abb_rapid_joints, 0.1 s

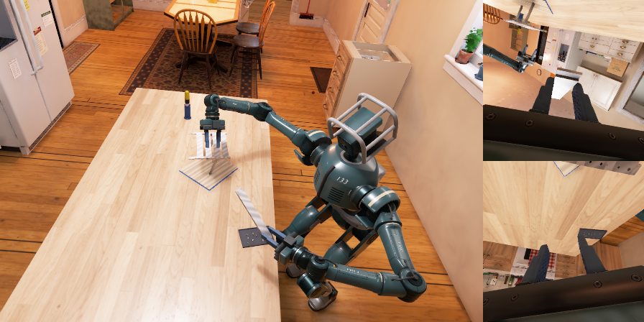R joints 114 69 -93 69 -53 95 -83, 493 -410 255, 21 58 -79, -97 6 -22, 46. L joints 86 63 -85 103 -16 33 -74, 512 124 241, 31 -95 -11, 95 31 -4, 30. Torso joints 245. Base. Camera 1009 674 1180, -41 -65 -64, -88 47 9
T_ROB_R: MoveAbsJ [114.0,69.1,-93.3,69.4,-53.4,94.6,-82.6], vmax, fine, tool0;
T_ROB_R: g_MoveTo 46.1;
T_ROB_L: MoveAbsJ [86.5,63.4,-84.9,103.5,-16.1,33.2,-74.1], vmax, fine, tool0;
T_ROB_L: g_MoveTo 30.0;
Set_torso [244.9];
Set_base [0.0,0.0,0.0];

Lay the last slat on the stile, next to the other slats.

T_ROB_R: MoveAbsJ [110.5,68.6,-90.2,73.9,-45.7,89.2,-80.4], vmax, fine, tool0;
T_ROB_L: MoveAbsJ [73.2,58.4,-74.1,101.8,-4.5,33.2,-88.1], vmax, fine, tool0;
T_ROB_L: g_MoveTo 20.1;
Set_base [0.0,-0.3,0.0];
